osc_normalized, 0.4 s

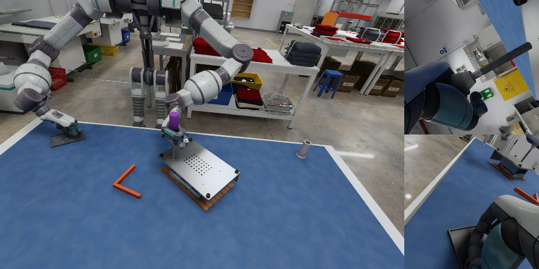R 523 -263 761, -8 7 -99, 12 99 6, 0, tips 24 49 132, 28 64 135, 9 55 83. L 757 369 997, 66 75 -4, -76 65 -7, 0, tips 48 -74 129, 29 -47 85, 7 -47 84. Base. Camera 1327 406 1461, -80 2 -60, -5 99 10

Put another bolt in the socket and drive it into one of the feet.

[0.005, 0.015, 0.175, -0.005, 0.015, -0.014, 1.00, 0.000, 0.000, 0.000, 0.000, 0.000, 0.000, 0.000, 0.000, 0.000, -0.009, -0.106, 0.260, 0.000, 0.000, 0.000, 1.00, 0.000, 0.000, 0.000, 0.000, 0.000, 0.000, 0.000, 0.000, 0.000, 0.000, 0.000, 0.000]
